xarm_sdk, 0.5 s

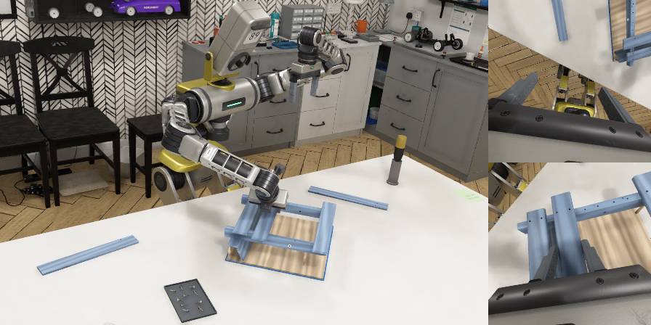R 478 -186 106, -34 58 -74, 87 50 0, 43. L 315 134 369, 0 0 -100, 1 -100 0, 110. Base. Camera 1391 -1341 944, -61 67 -42, 72 69 7
right.set_servo_cartesian([477.7, -185.9, 106.5, -179.9, -42.3, 119.8])
right.set_gripper_position(333)
left.set_servo_cartesian([314.7, 134.3, 368.9, -180.0, 0.0, 0.5])
left.set_gripper_position(850)
base.move(0.0, 0.0, 0.0)

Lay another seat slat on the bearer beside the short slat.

right.set_servo_cartesian([477.8, -186.0, 101.8, -179.9, -42.3, 119.8])
right.set_gripper_position(256)
left.set_servo_cartesian([314.7, 134.2, 368.6, -180.0, 0.0, 0.5])
